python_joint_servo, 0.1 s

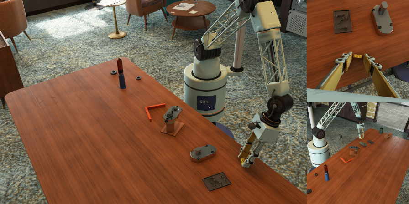R joints -20 43 106 -32 40 128, 756 137 38, 5 -35 -94, -99 -14 0, 48. Torso joints 21. Base. Camera 1876 -179 1161, -82 -8 -57, -6 100 -6
arm.servo_j([-0.343, 0.747, 1.856, -0.566, 0.699, 2.239])
arm.gripper.move(0.048)
torso.move(0.021)
base.move(0.000, 0.000, 0.000)

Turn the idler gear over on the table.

arm.servo_j([-0.262, 0.715, 1.873, -0.328, 0.607, 1.965])
